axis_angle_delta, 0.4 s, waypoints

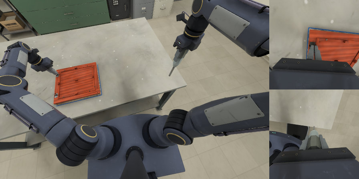R 372 -291 307, 0 1 -100, 37 -93 -1, 34. L 580 502 70, 1 -17 -99, 15 -97 17, 2. Base. Camera 35 -10 689, 45 -7 -89, -16 -99 0

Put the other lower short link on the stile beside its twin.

right position: 0.0 0.0 0.1; gripper: 0.1
left position: 0.0 -0.5 -0.5; rotation: 1.00 0.08 -0.02 9.6; gripper: 0.0
base: 0.0 0.0 0.0
